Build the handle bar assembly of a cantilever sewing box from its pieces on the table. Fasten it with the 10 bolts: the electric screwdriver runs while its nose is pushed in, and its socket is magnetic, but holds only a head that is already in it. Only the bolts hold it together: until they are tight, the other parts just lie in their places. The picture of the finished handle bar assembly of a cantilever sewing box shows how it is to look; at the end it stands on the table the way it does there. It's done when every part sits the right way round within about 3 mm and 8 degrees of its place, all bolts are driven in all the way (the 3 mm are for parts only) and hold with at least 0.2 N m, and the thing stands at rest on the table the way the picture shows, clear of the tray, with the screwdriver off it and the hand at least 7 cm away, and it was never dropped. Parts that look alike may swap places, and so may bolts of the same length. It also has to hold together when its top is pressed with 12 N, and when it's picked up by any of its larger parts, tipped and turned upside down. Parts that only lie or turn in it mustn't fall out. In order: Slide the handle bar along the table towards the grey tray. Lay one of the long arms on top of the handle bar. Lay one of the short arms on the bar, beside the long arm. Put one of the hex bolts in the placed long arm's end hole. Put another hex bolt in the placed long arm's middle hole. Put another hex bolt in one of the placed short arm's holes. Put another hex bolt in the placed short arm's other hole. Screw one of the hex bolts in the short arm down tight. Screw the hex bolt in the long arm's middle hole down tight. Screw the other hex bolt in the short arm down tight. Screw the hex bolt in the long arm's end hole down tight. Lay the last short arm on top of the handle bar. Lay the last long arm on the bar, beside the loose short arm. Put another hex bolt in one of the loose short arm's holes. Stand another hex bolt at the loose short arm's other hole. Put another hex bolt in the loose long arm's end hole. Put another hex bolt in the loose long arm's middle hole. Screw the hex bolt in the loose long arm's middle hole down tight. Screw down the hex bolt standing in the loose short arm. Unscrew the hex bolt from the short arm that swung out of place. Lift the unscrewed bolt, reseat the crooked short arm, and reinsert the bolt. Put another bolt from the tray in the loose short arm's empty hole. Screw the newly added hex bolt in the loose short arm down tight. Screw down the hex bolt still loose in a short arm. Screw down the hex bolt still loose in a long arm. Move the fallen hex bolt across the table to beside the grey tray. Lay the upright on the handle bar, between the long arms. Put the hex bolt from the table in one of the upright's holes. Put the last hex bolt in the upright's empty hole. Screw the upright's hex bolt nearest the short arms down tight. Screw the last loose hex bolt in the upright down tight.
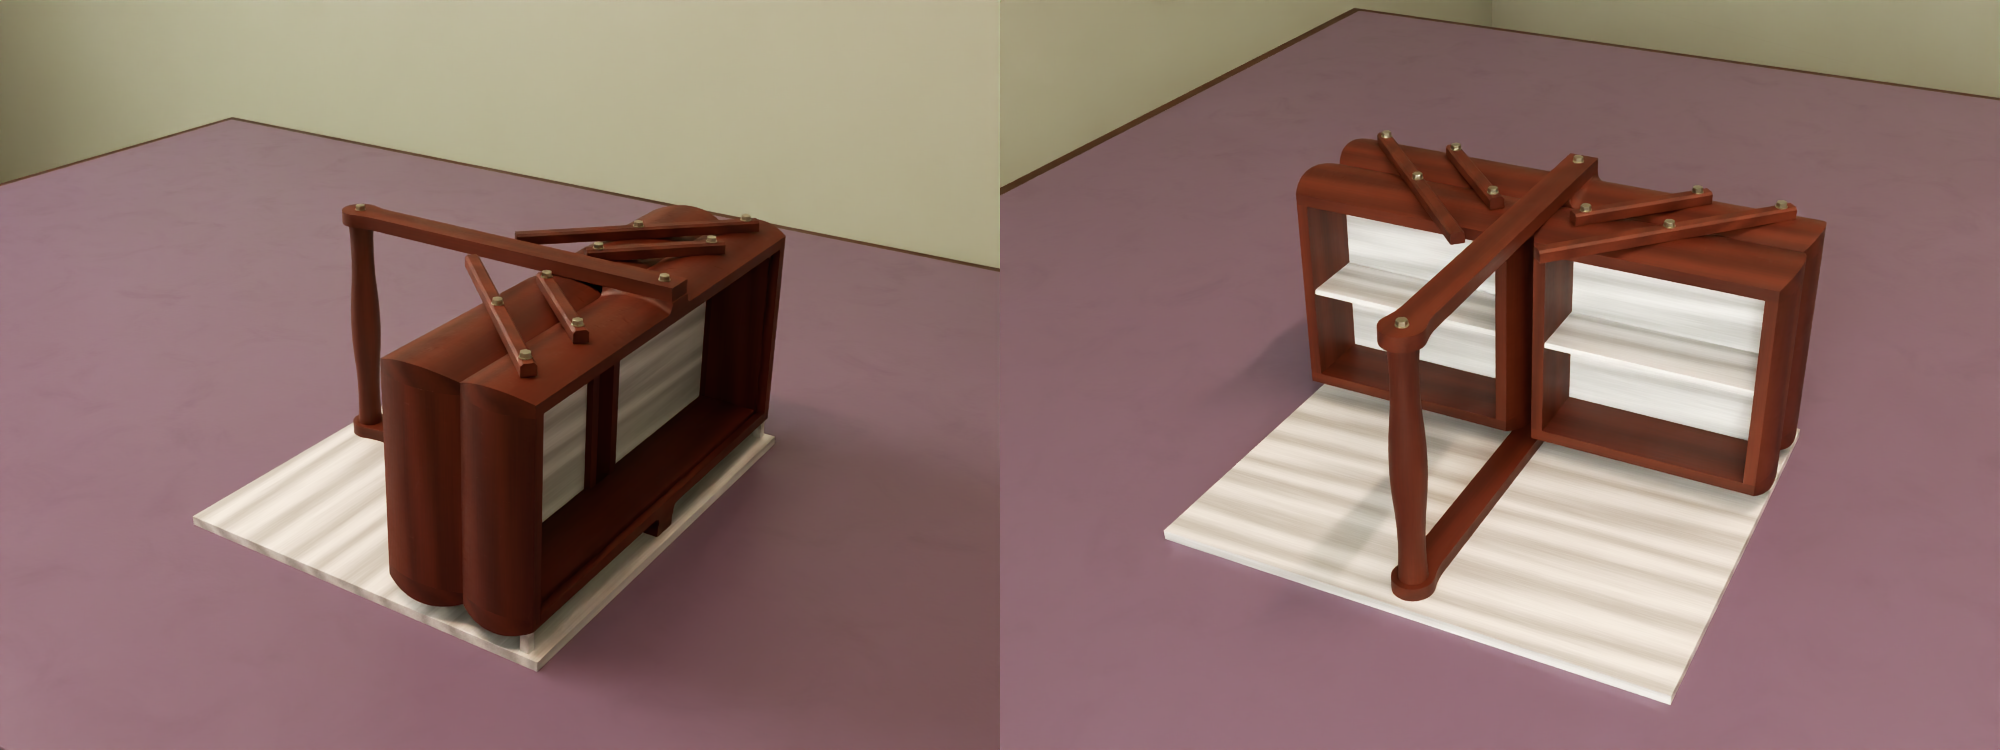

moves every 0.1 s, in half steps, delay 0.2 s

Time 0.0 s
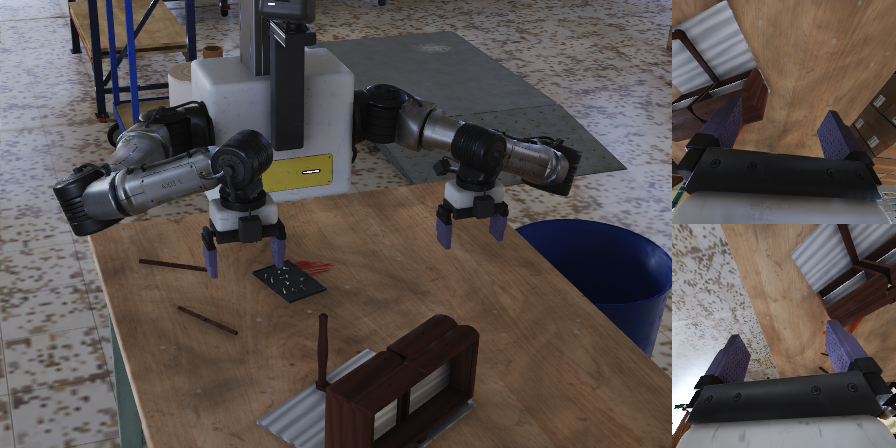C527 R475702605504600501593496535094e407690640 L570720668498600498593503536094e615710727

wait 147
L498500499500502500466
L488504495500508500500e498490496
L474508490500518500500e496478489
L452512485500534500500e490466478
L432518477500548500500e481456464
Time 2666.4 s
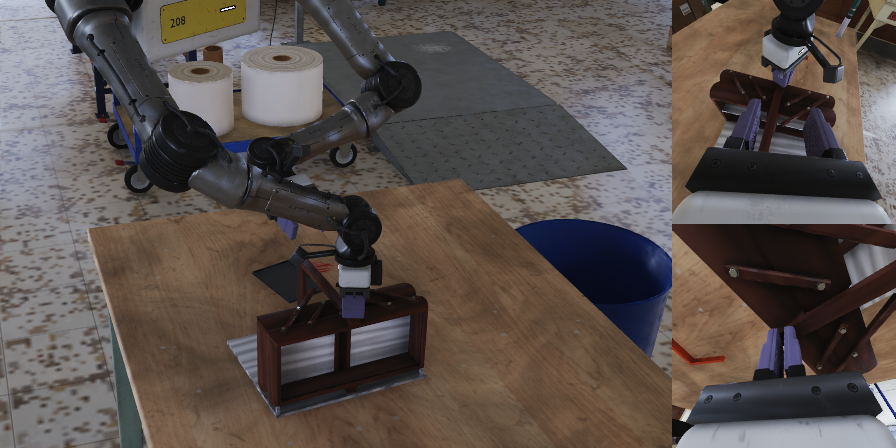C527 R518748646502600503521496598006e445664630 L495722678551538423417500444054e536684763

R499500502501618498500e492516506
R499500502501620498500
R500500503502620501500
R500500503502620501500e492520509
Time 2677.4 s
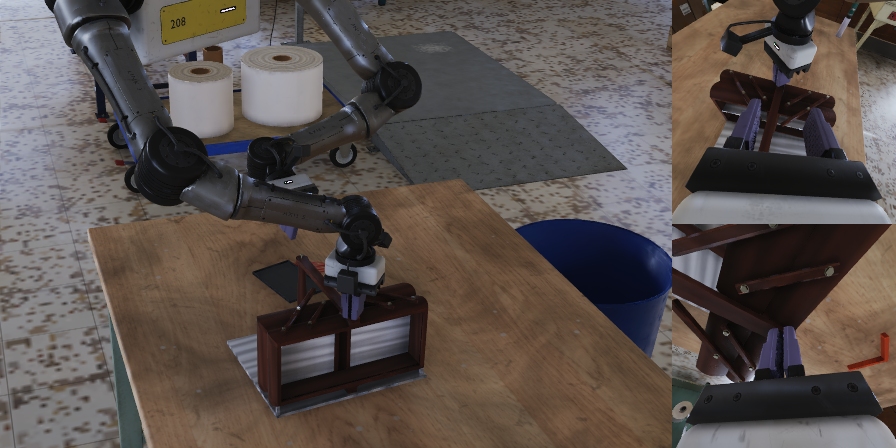C527 R518748643503600498584497446005e440673635 L495722678551537423417500444054e536684763

R498500499498426499500
R498500499500386500500e510478485
R500498500499378502500
R503496500500380500500
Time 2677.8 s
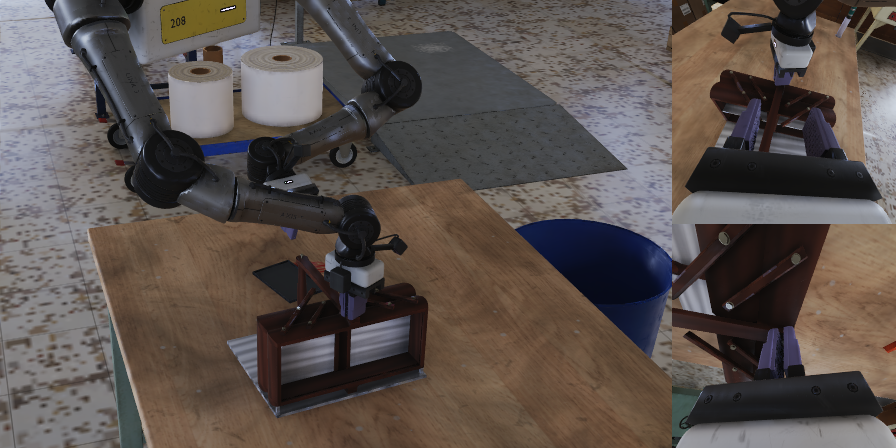C527 R517748643504600499593496464010e441671633 L495722678551538423417500444054e536684763

R502498501500382500500e512478489
R500500500500382500500
R498500499500380500500
R500500500500380500500e511480491
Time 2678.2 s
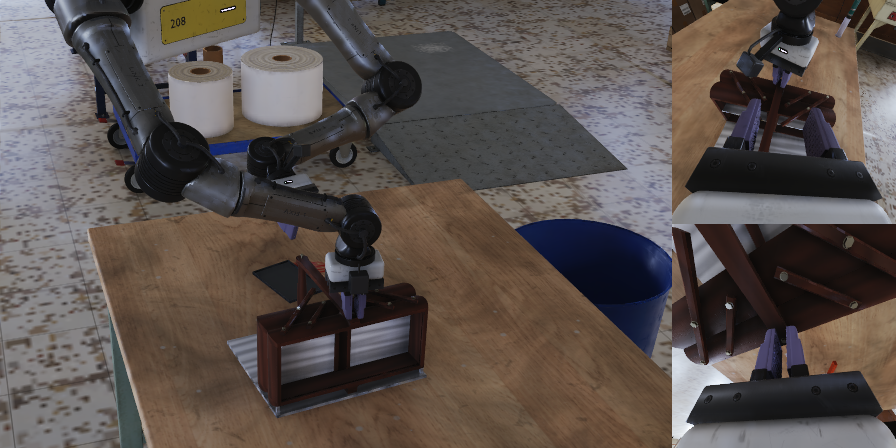C527 R518748645504600501586496551010e443667631 L495722678551537423417500444054e536684763

R500498500500382500500
R503498500500380500500
R500500500500380500500
R499500502500382500500e513480498
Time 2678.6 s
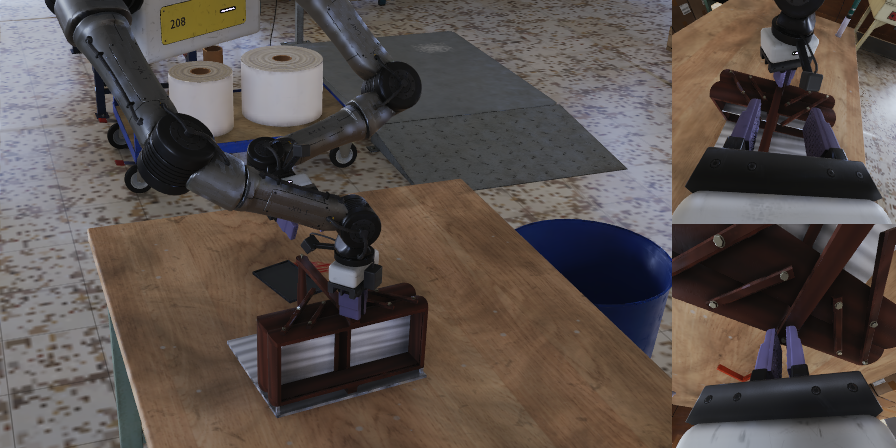C527 R518747646502600504525496597010e445663629 L495722678552537423417500444054e536684763

R500500500499382502500
R503498500500382500500
R499500502500380500500
R498500499500380500500e511484494
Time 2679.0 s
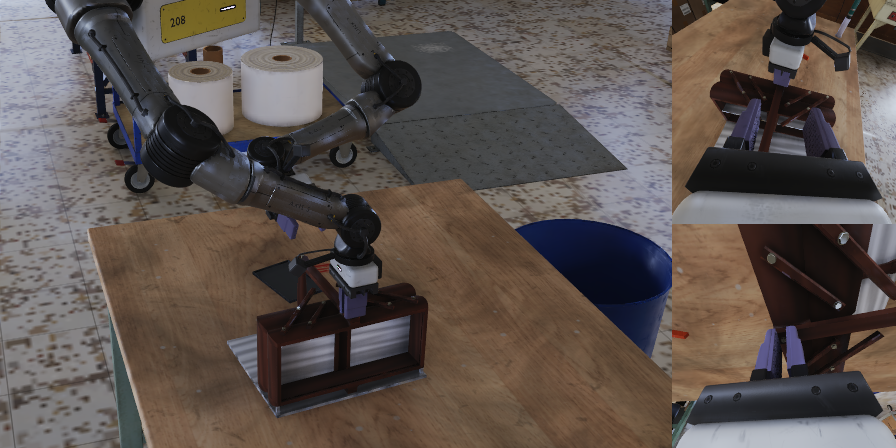C527 R517747647499600503440496580010e447659629 L496722678552537423417500444054e535684763

R501500498500382500500
R503500500500382500500
R499498502500380500500e508486499
R497500500500380500500
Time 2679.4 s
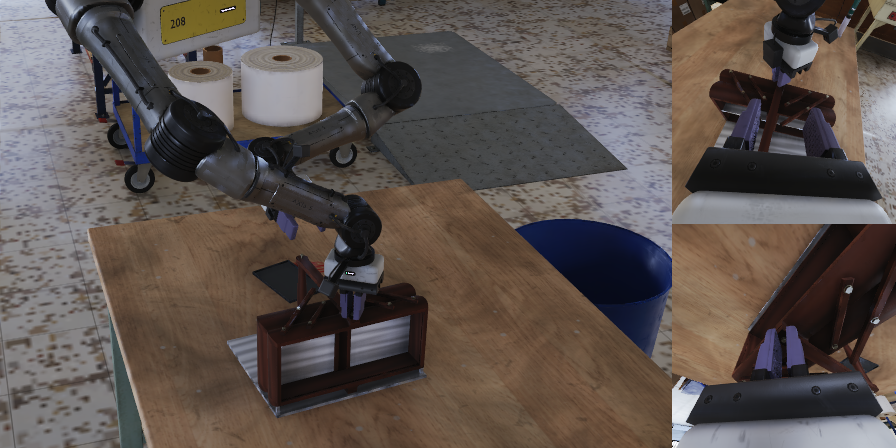C527 R515747646497600501400497492010e449657628 L495722678551537423417500444054e536684763

R500500500500380500500
R500504500500382500500e510490501
R502502501500382500490
R501500498500380500500
